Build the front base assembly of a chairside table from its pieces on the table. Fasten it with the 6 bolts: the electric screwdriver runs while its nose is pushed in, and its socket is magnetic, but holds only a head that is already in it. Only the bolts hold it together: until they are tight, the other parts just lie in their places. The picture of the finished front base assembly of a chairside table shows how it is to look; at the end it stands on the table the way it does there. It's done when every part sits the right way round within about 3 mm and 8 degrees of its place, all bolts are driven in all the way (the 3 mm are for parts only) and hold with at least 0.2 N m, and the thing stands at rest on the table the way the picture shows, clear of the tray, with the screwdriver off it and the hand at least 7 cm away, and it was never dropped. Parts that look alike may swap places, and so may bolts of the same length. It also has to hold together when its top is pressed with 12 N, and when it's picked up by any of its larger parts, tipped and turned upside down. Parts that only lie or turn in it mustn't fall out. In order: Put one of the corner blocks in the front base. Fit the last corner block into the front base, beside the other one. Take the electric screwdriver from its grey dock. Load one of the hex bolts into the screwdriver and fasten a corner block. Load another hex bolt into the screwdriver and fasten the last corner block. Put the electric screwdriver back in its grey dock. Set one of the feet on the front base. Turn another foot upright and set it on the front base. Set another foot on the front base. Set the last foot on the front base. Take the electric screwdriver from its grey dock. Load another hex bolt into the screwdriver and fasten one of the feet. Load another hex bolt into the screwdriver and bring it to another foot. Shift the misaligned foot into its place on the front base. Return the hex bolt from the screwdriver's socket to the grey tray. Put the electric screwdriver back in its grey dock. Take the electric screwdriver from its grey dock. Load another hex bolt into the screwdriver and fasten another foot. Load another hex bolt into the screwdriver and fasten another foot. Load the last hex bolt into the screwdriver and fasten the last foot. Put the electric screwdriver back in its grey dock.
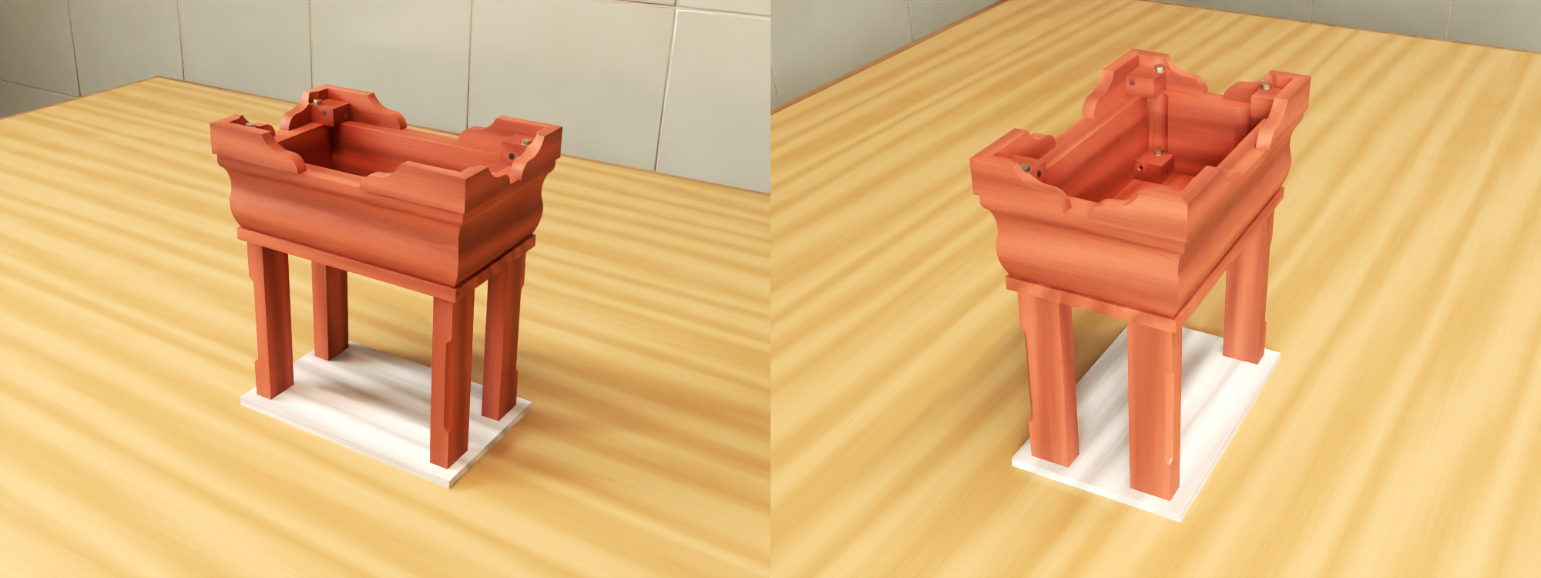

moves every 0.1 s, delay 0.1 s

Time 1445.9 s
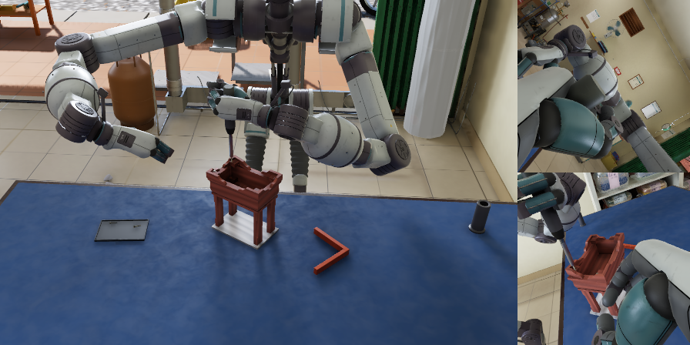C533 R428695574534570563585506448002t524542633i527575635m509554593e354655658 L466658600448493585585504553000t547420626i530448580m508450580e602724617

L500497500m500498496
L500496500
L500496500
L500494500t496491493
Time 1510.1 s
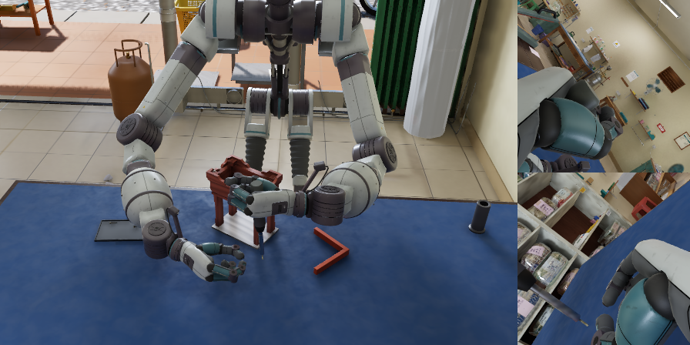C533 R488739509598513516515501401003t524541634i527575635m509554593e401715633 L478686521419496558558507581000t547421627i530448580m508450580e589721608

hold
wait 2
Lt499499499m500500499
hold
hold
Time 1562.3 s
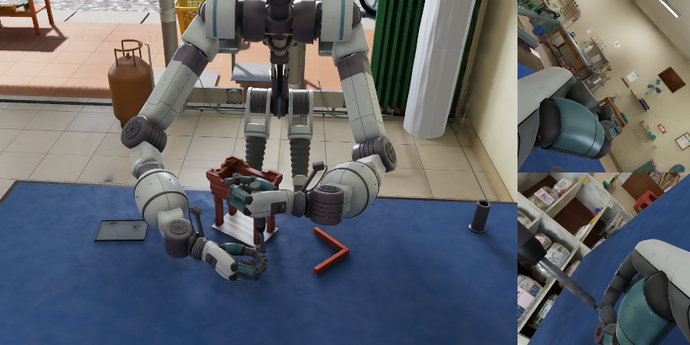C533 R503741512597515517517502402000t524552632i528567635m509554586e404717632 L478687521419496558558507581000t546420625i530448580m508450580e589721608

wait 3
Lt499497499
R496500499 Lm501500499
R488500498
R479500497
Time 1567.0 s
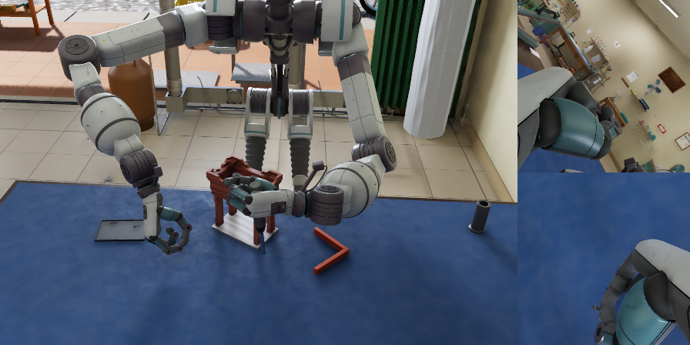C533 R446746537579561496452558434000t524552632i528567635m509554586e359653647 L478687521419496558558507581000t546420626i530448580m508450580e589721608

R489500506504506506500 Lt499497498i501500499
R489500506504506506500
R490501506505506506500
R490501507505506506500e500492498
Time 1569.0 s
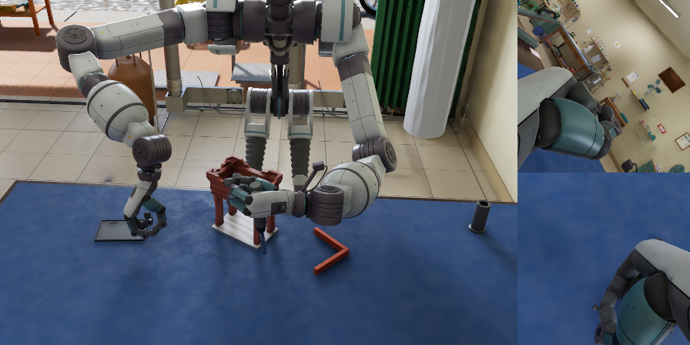C533 R422750552542590487410539482000t524552632i528567635m509554586e359646646 L478687521419496558558507581000t546420626i529448580m508450580e590721608

R487502507503506507500
R487501507503506507500
R487501508502507507500
R487502509502507508500e503497496
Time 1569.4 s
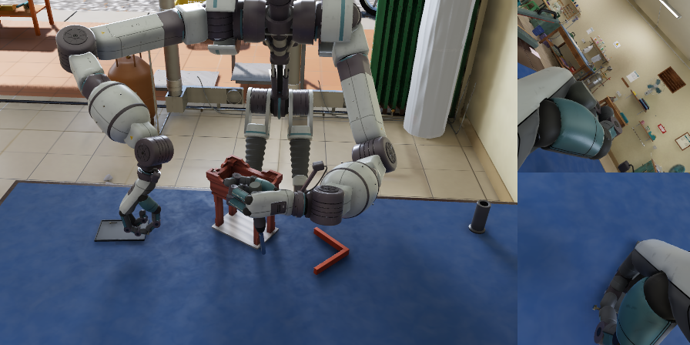C533 R416751555532594488405531492000t524552632i528567635m509554586e359646646 L478687521419496558558507581000t546420626i530448580m508450580e590721608

R486503510502506508500
R486503509502506507500 Li500501499
R485506511502507507500 Lm499500499
R484503510502507508500
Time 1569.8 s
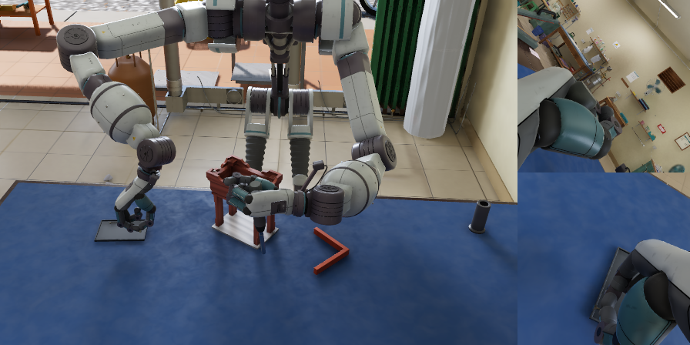C533 R410753559521597488402522502000t524552632i528567635m509554586e360646645 L478687521419496558558507581000t546420626i530448580m508450580e589720608

R483503510502506508500e501499497
R482504511501506508500 Lm500500499
R481505512501506508500
R481506511501506507500
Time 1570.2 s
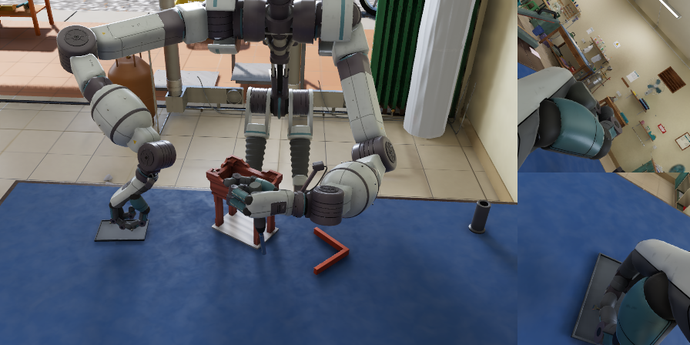C533 R402754563510599488401511511000t524552632i528567635m509554586e360647645 L478687521419496558558507581000t546420626i530448580m507450580e589721608

R483510509501504505500
R489512506501502503500
R495510503e502501497 Lm501500499
R499506501500501501500
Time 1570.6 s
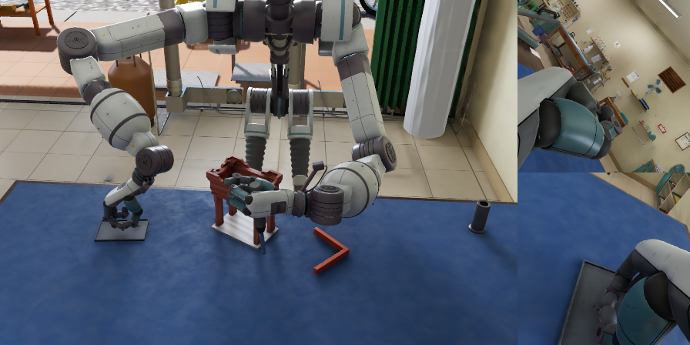C533 R396758567503599489401505516000t524552632i528567635m509554586e360648645 L478687521419496558558507581000t546420626i530448580m507450580e589721608

hold
hold
R500500500
Li500501500m500500499
hold
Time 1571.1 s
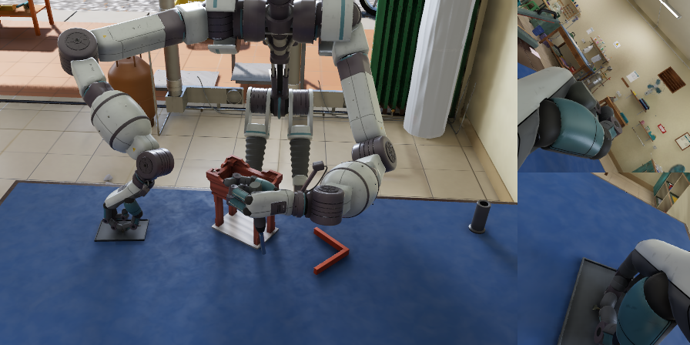C533 R396759566502599489402504517000t524552632i528567635m509554586e360648644 L478687521419496558558507581000t546420626i530448580m508450580e589721608

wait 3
Rt501500500i500499499
Rt500499500i500501500
Lm499500499
Rt500498500i500501500 Li501500499
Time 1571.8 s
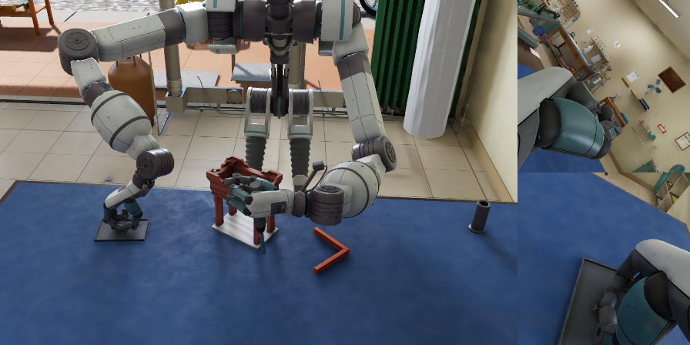C533 R396759566502599489402504517000t524551632i528567635m509554586e360648644 L478687521419496558558507581000t546420626i530448580m508450580e589721608

Rt500497500i500502500m500500501
Rt500496500i499504500m500500502
Rt500494501i499505501m500500504
Ri499504501m500500503 Lm501500498
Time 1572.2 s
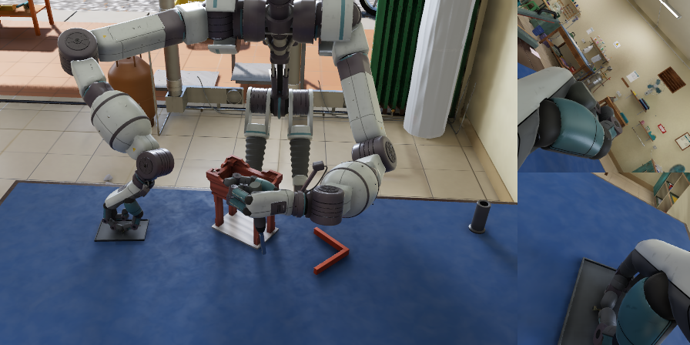C533 R396759566502599489402504517000t524547632i527570635m509554588e360648644 L478687521419496558558507581000t546420626i530448580m507450580e589721608

Rt500496501m500500503 Li500501499
Ri500502500m500500503
Ri500502500 Lm500500499
hold
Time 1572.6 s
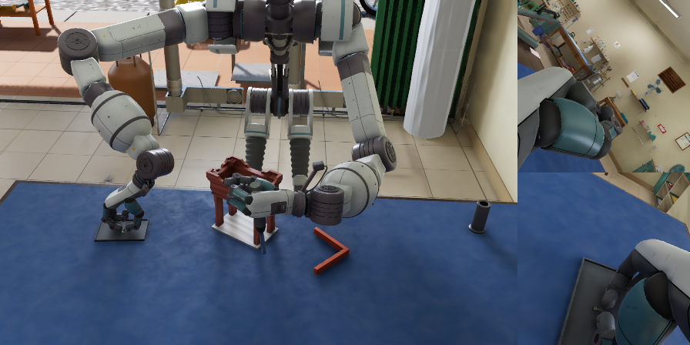C533 R396759566502599489402504517000t524543633i527573635m509554592e360648644 L478687521419496558558507581000t546420626i530448580m508450580e589721608

R500495500t500499500i500503501
R499488501i499502501
R500481501 Li500500499
R500480501i500499500 Lm500499499
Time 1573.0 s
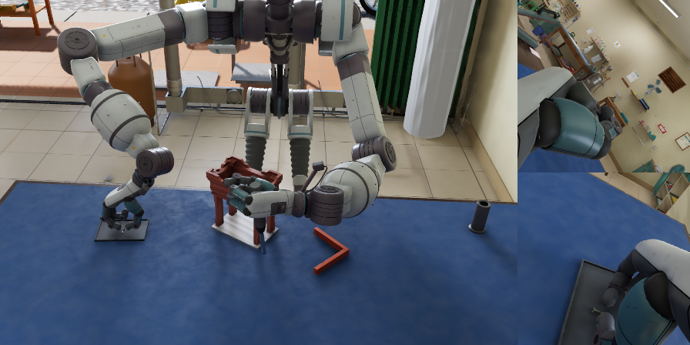C533 R395756567502599489402504517002t524542633i526576636m509554593e359647646 L478687521419496558558507581000t546420626i530448580m508450580e589721608

R501481500
R500483499
R500489499
R500495500 Lt499498498i499501500
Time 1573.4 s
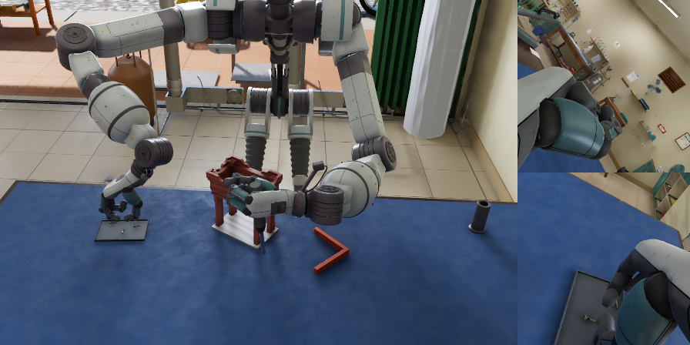C533 R396749566502599489402504517002t524542633i527575636m509554593e358645648 L478687521419496558558507581000t546420626i530448579m508450580e589721608

hold
Lm500500499
Li500500499
hold
Li501500499
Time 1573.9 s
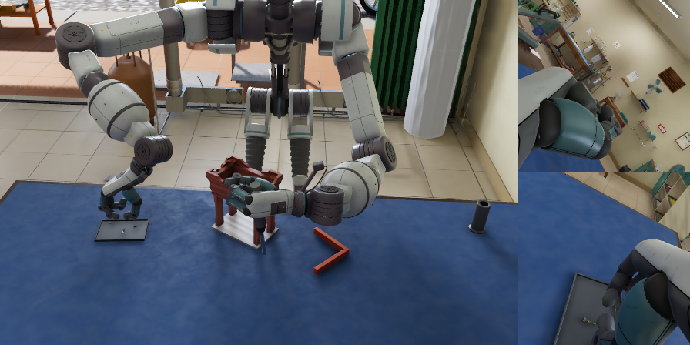C533 R396748567502599489402504517002t524542633i527575636m509554593e358645648 L478687521419496558558507581000t546420626i529448580m508450580e589721608

hold
hold
hold
hold
Lt499497498
hold
R500500500
hold
Lt500497499
hold
hold
Lt499497498
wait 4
Lt498497498
hold
Li500501500
Lt498497497
hold
hold
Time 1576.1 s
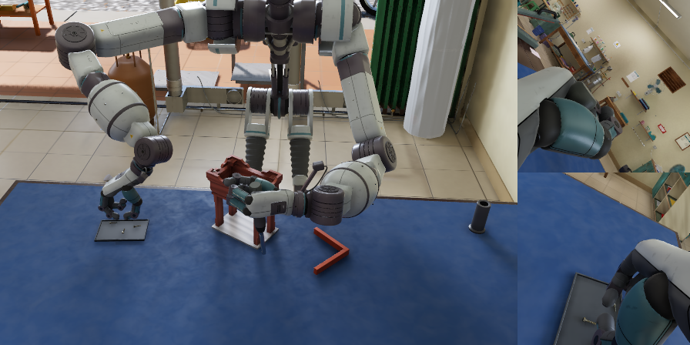C533 R396748566502599489402504517002t524542633i527575636m509554593e358645648 L478687521419496558558507581000t546420626i530448580m508450580e589721608

Li500501499m500500498
hold
hold
Lt499497498
Lm500500499
hold
hold
Li500500499
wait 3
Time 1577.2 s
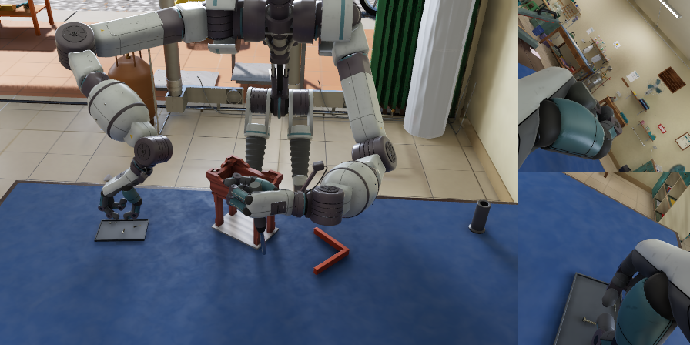C533 R396748566502599489402504517002t524542633i527575636m509554593e358645648 L478687521419496558558507581000t546420627i530448580m507450580e589721608

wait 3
Lt499497499
hold
hold
Lm501499499
hold
Lt499497497i501500500
hold
Lm500500499
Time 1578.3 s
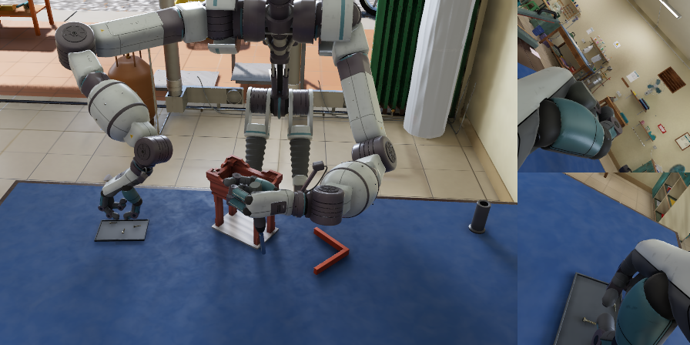C533 R396748566502599489402504517002t524542633i527575636m509554593e358645648 L478687521419496558558507581000t547420626i530448580m508450580e589721608

hold
Lm499500499
Li500501499
hold
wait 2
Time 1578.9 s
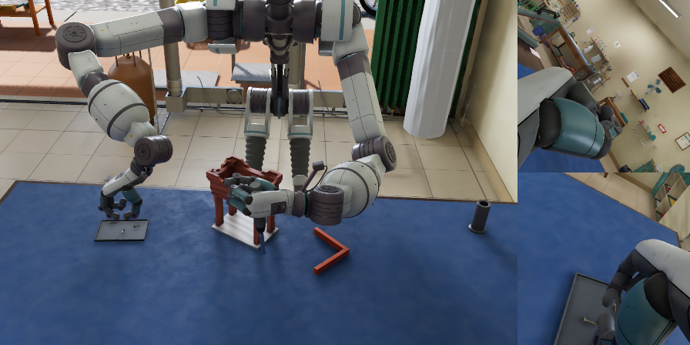C533 R396748566502599489402504517002t524542633i527575636m509554593e358645648 L478687521419496558558507581000t547420626i530448580m507450580e589721608

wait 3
Li500501500
hold
Lt499497499m501500499
hold
Li499500499
hold
Lt499497497
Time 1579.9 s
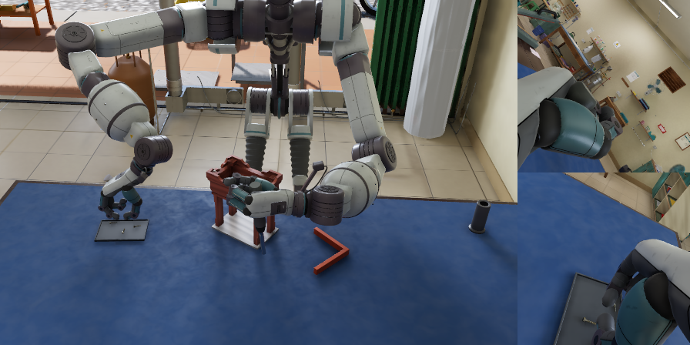C533 R396748566502599489402504517002t524542633i527575636m509554593e358645648 L478687521419496558558507581000t547420627i529448580m508450580e589721608

hold
Lt499497497m500500499
Li501501499
hold
Lm499500498
hold
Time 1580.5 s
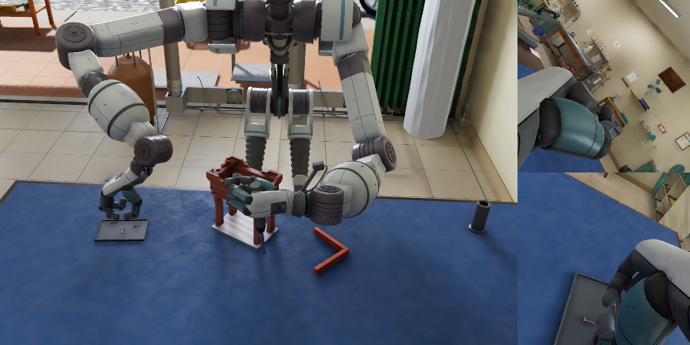C533 R396748566502599489402504517002t524542633i527575636m509554593e358645648 L478687521419496558558507581000t546420626i530448580m508450580e589721608

hold
hold
Li500500499
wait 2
Lm501499499
hold
Lt499497499
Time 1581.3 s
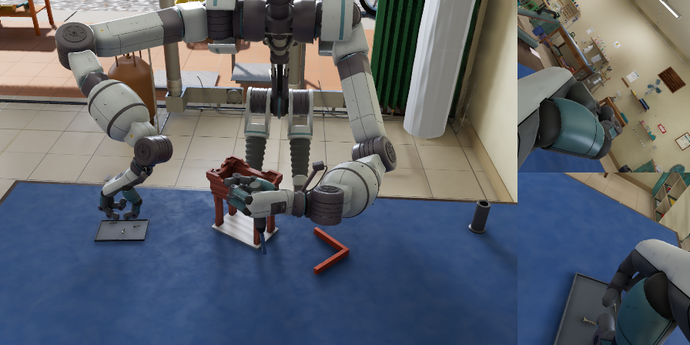C533 R396748566502599489402504517002t524542633i527575636m509554593e358645648 L478687521419496558558507581000t546420626i530448579m508450580e589721608

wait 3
Lm500500499
Lt498497497
hold
Li500501500
L501497500
L502490501
L506482502
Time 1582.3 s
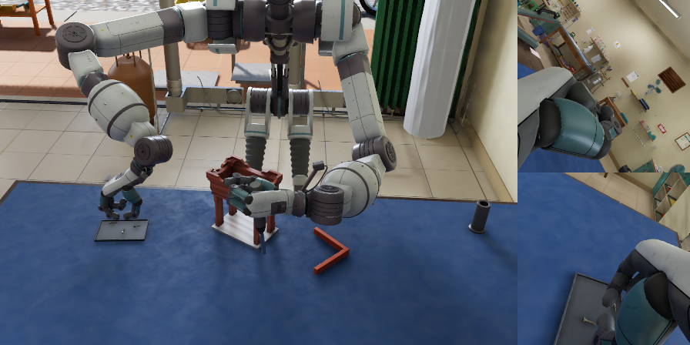C533 R396748566502599489402504517002t524542633i527575636m509554593e358645648 L478685521419496558558507581000t546420626i530448580m508450580e590720608

L516481505499499499500e521496501
Re501497499 L527485508499497500500m499500499
L535491510499497500500i501500499
L538492511499497500500t499497498
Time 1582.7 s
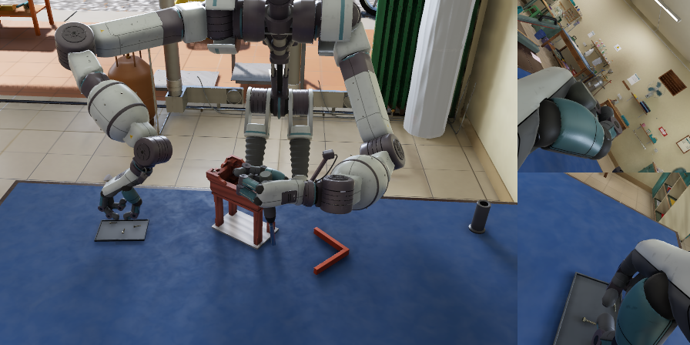C533 R396748566502599488402504517002t524542633i527575636m509554593e358644648 L487679524417497556555508583000t546420626i530448580m507450580e599719611

L537498510500497500500m500500499
L536498509500496500500e530508516
Re499499500 L536499510499496500500
L537500511499496500500
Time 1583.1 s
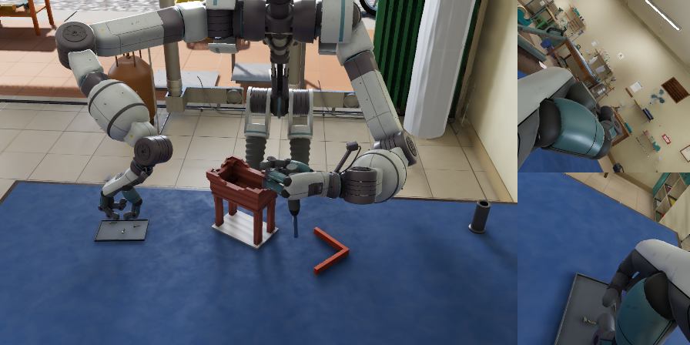C533 R396749567503599489402504517002t524542633i527575636m509554593e358644648 L502679527414497550550508586000t546420626i530448580m507450580e611723618

L537497511499496501500m501500499
L537499511499496501500i500501500
L537499510499496500500e527501522
L537498510499496500500
